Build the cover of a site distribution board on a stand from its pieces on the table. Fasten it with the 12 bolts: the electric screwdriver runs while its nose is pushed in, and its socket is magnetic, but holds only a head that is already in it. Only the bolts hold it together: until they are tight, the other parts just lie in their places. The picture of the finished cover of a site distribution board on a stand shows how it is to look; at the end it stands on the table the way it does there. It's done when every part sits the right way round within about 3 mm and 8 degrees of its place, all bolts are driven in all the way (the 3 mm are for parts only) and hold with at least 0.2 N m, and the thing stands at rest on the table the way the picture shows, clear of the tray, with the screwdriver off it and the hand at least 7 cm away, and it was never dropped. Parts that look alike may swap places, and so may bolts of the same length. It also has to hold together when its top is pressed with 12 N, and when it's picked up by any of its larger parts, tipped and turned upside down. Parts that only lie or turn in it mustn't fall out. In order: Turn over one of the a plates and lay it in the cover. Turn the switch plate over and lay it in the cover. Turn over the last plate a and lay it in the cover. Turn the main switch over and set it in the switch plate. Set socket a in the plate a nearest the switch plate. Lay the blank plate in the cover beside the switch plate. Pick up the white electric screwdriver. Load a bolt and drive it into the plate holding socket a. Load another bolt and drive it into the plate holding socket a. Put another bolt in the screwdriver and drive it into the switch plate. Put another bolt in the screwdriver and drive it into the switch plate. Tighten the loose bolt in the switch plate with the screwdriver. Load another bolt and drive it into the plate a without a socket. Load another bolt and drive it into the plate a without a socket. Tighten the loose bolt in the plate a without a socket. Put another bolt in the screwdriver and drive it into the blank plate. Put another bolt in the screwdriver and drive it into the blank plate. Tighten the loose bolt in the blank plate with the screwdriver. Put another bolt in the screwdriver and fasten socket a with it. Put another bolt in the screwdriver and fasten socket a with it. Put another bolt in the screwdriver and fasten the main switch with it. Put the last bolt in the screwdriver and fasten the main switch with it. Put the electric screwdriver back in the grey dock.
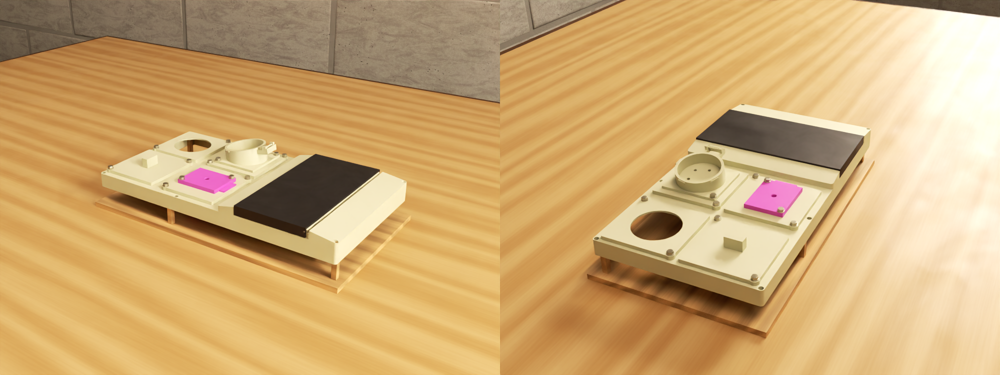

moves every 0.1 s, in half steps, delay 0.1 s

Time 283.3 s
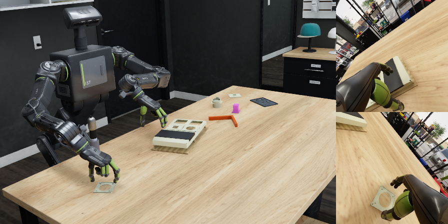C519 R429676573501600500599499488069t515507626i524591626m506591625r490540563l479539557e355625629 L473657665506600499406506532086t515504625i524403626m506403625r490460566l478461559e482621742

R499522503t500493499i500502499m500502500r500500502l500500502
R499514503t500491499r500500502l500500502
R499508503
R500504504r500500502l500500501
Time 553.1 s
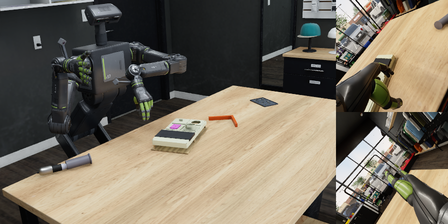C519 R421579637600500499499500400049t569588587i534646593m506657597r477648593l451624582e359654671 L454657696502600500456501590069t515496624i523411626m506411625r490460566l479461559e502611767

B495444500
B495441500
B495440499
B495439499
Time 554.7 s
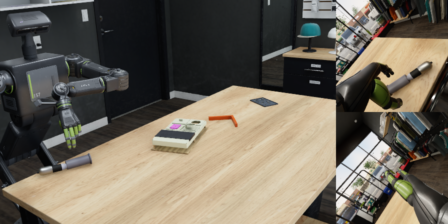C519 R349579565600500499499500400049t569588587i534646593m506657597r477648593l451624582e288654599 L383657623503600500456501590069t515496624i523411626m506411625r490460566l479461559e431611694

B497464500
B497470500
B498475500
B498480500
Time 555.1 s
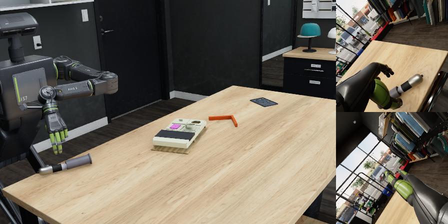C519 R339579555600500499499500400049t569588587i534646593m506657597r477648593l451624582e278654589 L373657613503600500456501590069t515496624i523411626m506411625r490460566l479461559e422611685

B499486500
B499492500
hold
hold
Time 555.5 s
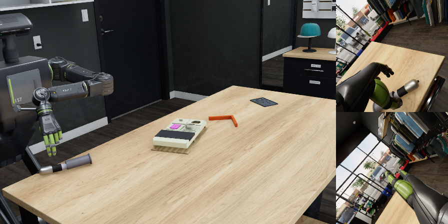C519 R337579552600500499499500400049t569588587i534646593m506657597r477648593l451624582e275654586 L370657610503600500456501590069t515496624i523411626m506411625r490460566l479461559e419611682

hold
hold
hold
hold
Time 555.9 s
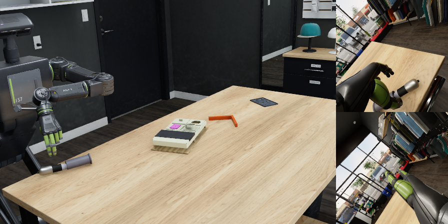C519 R337579552600500499499500400049t569588587i534646593m506657597r477648593l451624582e275654586 L370657610502600500456501590069t515496624i523411626m506411625r490460566l479461559e418611681

hold
hold
hold
hold
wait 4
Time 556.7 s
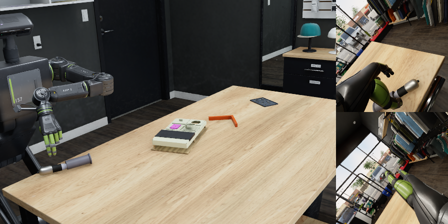C519 R337579552600500499499500400049t569588587i534646593m506657597r477648593l451624582e275654586 L370657610503600500456501590069t515496624i523411626m506411625r490460566l479461559e418611681

hold
R499502503
R501510502
R500522500
R499536498
R498554497
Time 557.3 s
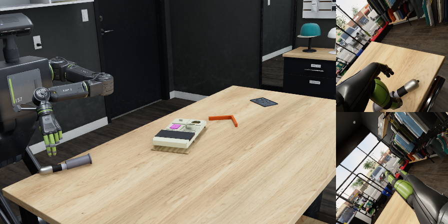C519 R337583551600500499499500400049t569588587i534646593m506657597r477648593l451624582e275658591 L370657610502600500456501590069t515496624i523411626m506411625r490460566l479461559e418611681

R496572498
R496580500
R494580501
R497576502
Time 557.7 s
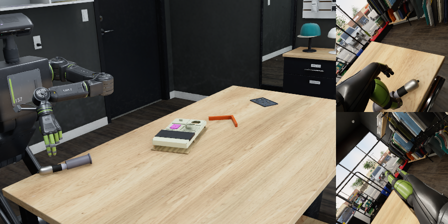C519 R336599550600500499499500400049t569588587i534646593m506657597r477648593l451624582e274670608 L370657610502600500456501590069t515496624i523411626m506411625r490460566l479461559e418611681

R498564501
R499548503
R499530503
R501514502
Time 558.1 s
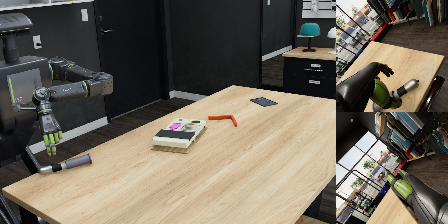C519 R335612550600500499499500400049t569588587i534646593m506657597r477648593l451624582e273674620 L370657610502600500456501590069t515496624i523411626m506411625r490460566l479461559e418611681

R501504502
hold
hold
hold
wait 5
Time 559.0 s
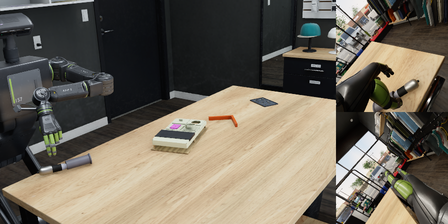C519 R335614550600500499499500400049t569588587i534646593m506657597r477648593l451624582e273675620 L370657610503600500456501590069t515496624i523411626m506411625r490460566l479461559e418611681

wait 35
L498500501
L497504499
L494514499t500495500i500503500m500505500
L490524499498500501500
L487534498t500495500i500503500m500505500
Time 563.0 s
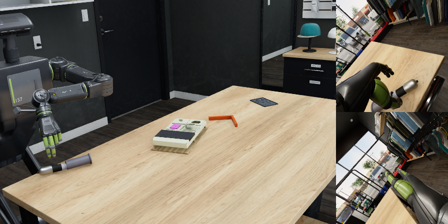C519 R335614550600500499499500400049t569588587i534646593m506657597r477648593l451624582e273675620 L369660609502600500456501590063t515492624i523413626m506415625r490460566l479461559e417613681

L489540497498500501500t500496500i500503500m500504500
L492542498499500503500i500503500
L492540498i500503500
L490534499t500499500i500500499m500501500
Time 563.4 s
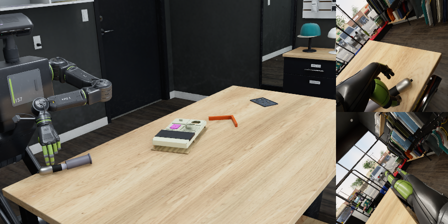C519 R336614550600500499499500400049t569588587i534646593m506657597r477648593l451624582e273675620 L367670608501600499456501590056t515489624i523417626m506418625r490460566l479461559e416619680

L494526501t500493500i500502500m500504500r500500499l500500499
L498522501t500487499i500505500m500506499r500500497l500500497e497508499
L501520502t500501500i500502500m500499500r500500501l500500501
L501516502498500501500r500500501
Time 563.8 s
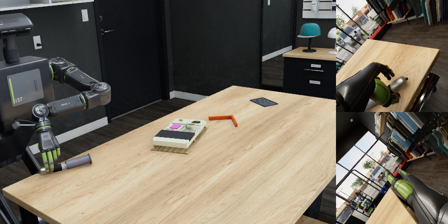C519 R335614550600500499499500400049t569588587i534646593m506657597r477648593l451624582e273675620 L366675608501600499457501590044t515480624i523421626m506423625r490460564l479461558e414621680

L502516503r500500502l500500502
L501512502
L503506501
hold
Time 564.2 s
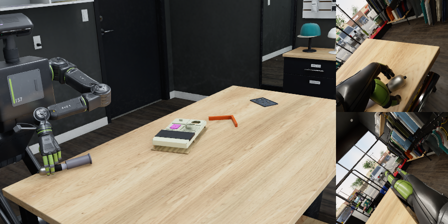C519 R336614550600500499499500400049t569588587i534646593m506657597r477648593l451624582e273675620 L366678608500600499456501590054t515488624i523419625m506419625r490460566l479461560e414623681

L501498502
Lt500494500i500505500m500505500
hold
Lt500494500i500505500m500505500
Lt500496500i500505500m500505500
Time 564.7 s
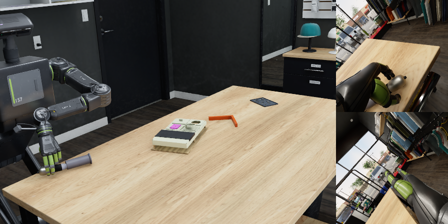C519 R335614550600500499499500400049t569588587i534646593m506657597r477648593l451624582e273675620 L366678608500600499456501590046t515484624i523423625m506422625r490460566l479461560e414623681

Lt500496500i500505500m500505500
Lt500496500i500505500m500505500
Lt500496500i500505500m500505500
Lt500496500i500505500m500505500
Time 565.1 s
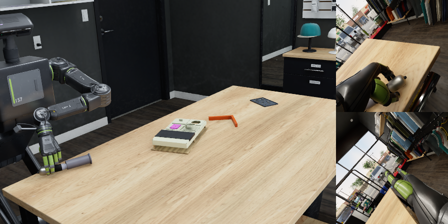C519 R335614550600500499499500400049t569588587i534646593m506657597r477648593l451624582e273675620 L366678608500600499456501590035t515479625i523429625m506428625r490460566l479461560e414623681

Lt500496500i501500500m500505500
Lt500499500i500501500m500501500
Lt501487497i499507498m500505498r500500498l500500499
Lt502475492i498514496m500511495r500500497l500500497
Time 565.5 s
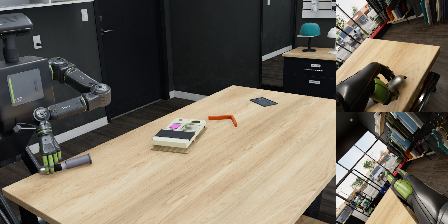C519 R336614550600500499499500400049t569588587i534646593m506657597r477648593l451624582e273675620 L366678608500600499456501590030t515476625i524431626m506432626r490460566l479461560e414623681

Lt503467487i498518494m500516493l501500497
Lt503468488r500500497
Lt503468488i498518495m499517494r500500497l501499497
hold
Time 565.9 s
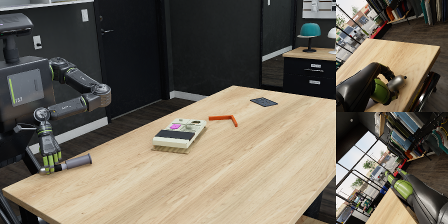C519 R336614550600500499499500400049t569588587i534646593m506657597r477648593l451624582e273675620 L366678608500600499456501590027t516474624i524432625m507432625r490460562l479461556e414623681

Lr500500497l500500498
Lm499516493r500499497l500500498
Ll500500498
Lr500499498l500499498
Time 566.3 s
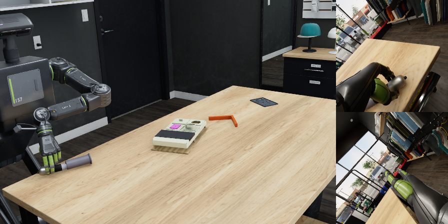C519 R335614550600500499499500400049t569588587i534646593m506657597r477648593l451624582e273675620 L366678608500600499456501590027t515474624i524432625m506433625r490459558l479460552e414623681

Lr500499498
Ll500499499
Lr500499499
Ll500499499
Lr499499499
hold
hold
hold
hold
hold
hold
hold
Li498518494
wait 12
L499496503
L499492503498500504500
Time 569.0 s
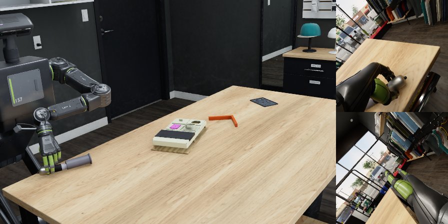C519 R336614550600500499499500400049t569588587i534646593m506657597r477648593l451624582e273675620 L366678608500600499456501590027t515475624i524432625m506433625r489458556l478458551e414623681

L501488502496500505500
L504486502497500507500
L502482503497500507500
L502480503495500508500t504467487
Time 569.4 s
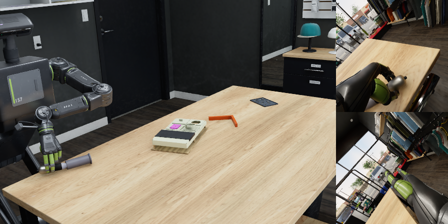C519 R336614550600500499499500400049t569588587i534646593m506657597r477648593l451624582e273675620 L367676608496600497456501590027t515475624i524432625m506433625r489458556l478458551e416623683

L505478504496500509500
L508472505493500511500
L511464507492500514500e521488527
L514458508490500518500
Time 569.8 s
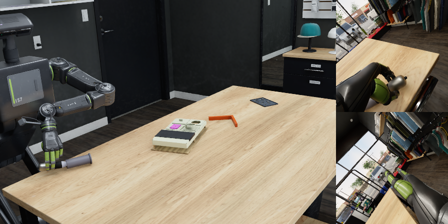C519 R335614550600500499499500400049t569588587i534646593m506657597r477648593l451624582e273675620 L367673609487599493456501590027t516475624i524432625m506433625r489458556l478458551e419623688

L516454507488500519500
L519452507488500522500
L521452508489500523500
L522454510489498523500
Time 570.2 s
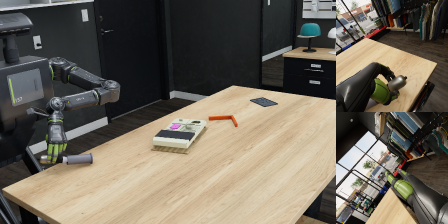C519 R336614550600500499499500400049t569588587i534646593m506657597r477648593l451624582e273675621 L370665610471595485456501590027t516475624i524432625m506433625r489458556l478458551e424623697

L522456512488498522500
L526458515488500522500
L528462515488500522500i497518494e521492553
L530464514488500522500
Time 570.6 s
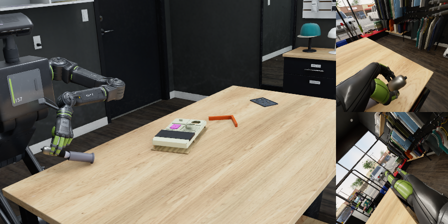C519 R335614550600500499499500400049t569588587i534646593m506657597r477648593l451624582e273675620 L374658612456587478456501590027t516475624i524432625m506433625r489458556l478458551e428623708

L530464514489500523500
L531466516490500522500
L531468516490500522500
L534470517489498523500
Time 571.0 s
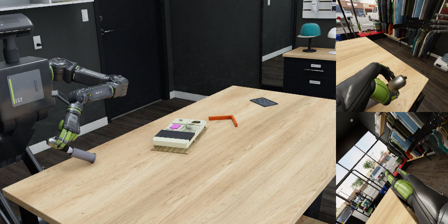C519 R336614550600500499499500400049t569588587i534646593m506657597r477648593l451624582e273675620 L378652614444578472456500590027t515475624i523432625m505433625r489458556l478458551e430623716

L537470517489498523500
L537474517488500522500
L535478518488500522500
L535480518489500523500
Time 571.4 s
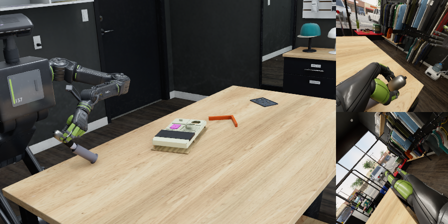C519 R335614550600500499499500400049t569588587i534646593m506657597r477648593l451624582e273675620 L384647617432565466456501590027t515475624i523432625m505433625r489458556l478458551e431623726

L534482517490500522500
L537482517490498522500
L539482518489498523500
L539486518489500523500
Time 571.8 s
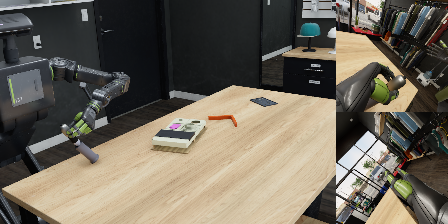C519 R336614550600500499499500400049t569588587i534646593m506657597r477648593l451624582e273675620 L392642620421547461455500589027t515475624i523432625m505433625r489458556l478458551e430625736

L535492518489500523500
L534496517490500522500
L534498517489500521500
L534496517488500522500e479536515
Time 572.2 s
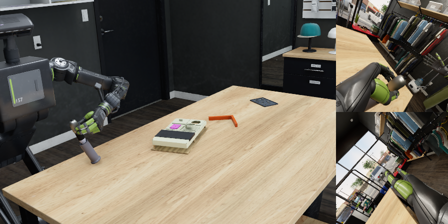C519 R336614550600500499499500400049t569588587i534646593m506657597r477648593l451624582e273675620 L399641623415531457455500589027t515475624i523432625m505433625r489458556l478458551e426633741

L532496518489500523500
L529496517490500522500t503467487
L527498517490502522500
L523500514489502521500
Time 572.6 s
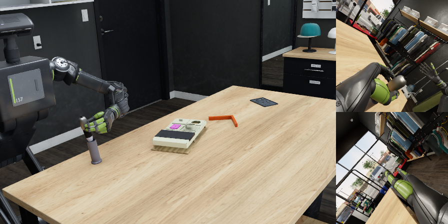C519 R336614550600500499499500400049t569588587i534646593m506657597r477648593l451624582e273675620 L408640628411512455455500589027t515475624i523432625m505434625r489458556l478458551e421640744

L517502513491502520500
L510500508494500513500
L506498506496500509500
hold
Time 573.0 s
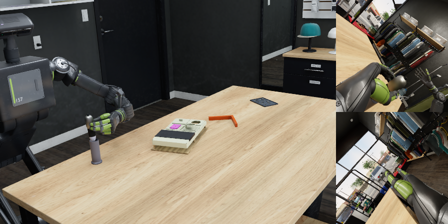C519 R336614550600500499499500400049t569588587i534646593m506657597r477648593l451624582e273675620 L411640630411500455455500589027t515475624i523432625m505433625r489458556l478458551e418645744

hold
hold
L498496501
L498496501498500501500
hold
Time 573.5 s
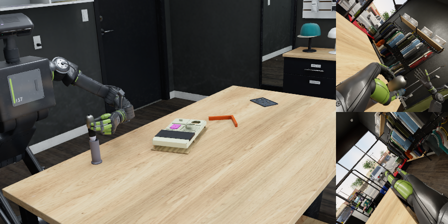C519 R336614550600500499499500400049t569588587i534646593m506657597r477648593l451624582e273675620 L411640630411499455455500589027t514475624i523432625m505433625r489458556l478458551e418645744

hold
Lt505467487
hold
hold
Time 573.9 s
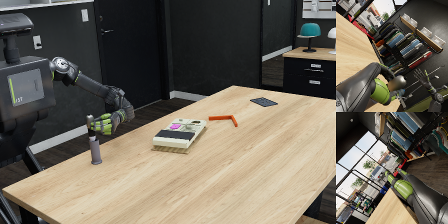C519 R336614550600500499499500400049t569588587i534646593m506657597r477648593l451624582e273675620 L411640630411499455455500589027t515475624i523432625m505433625r489458556l478458551e418645744

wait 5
Lm501515494
hold
hold
hold
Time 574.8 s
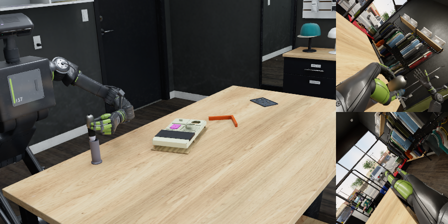C519 R336614550600500499499500400049t569588587i534646593m506657597r477648593l451624582e273675620 L411640630411499455455500589027t515475624i524432625m507433625r489458556l478458551e418645744

hold
R498498501
hold
hold
hold
Lt505467487
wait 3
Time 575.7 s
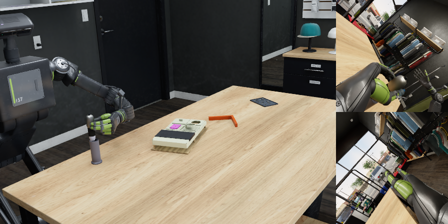C519 R336614550600500499499500400049t569588587i534646593m506657597r477648593l451624582e273675620 L411640630411499455455500589027t515475624i524432625m507433625r489458556l478458551e418645744

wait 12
Lt505467487
hold
hold
hold
hold
